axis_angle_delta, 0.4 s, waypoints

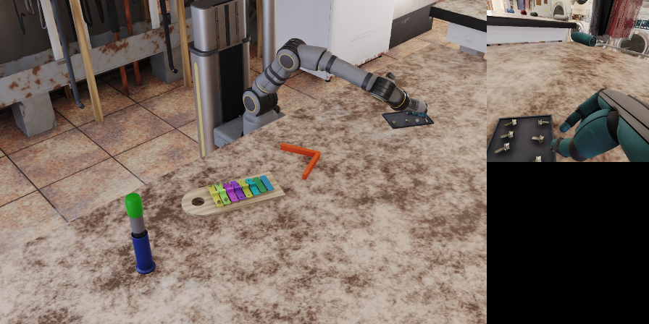R 539 264 53, -30 54 -79, 88 48 0, 5, tips 12 27 105, 13 51 105, 5 37 62. Base. Camera 1349 -1155 967, -63 52 -58, 65 76 -3

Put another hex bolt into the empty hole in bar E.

position: -0.6 2.6 -3.6; rotation: 0.93 0.33 0.17 26.9; thumb: 0.0 0.0 0.0; index: 0.0 0.0 0.0; middle: 0.0 0.0 0.0
base: 0.0 0.0 0.0
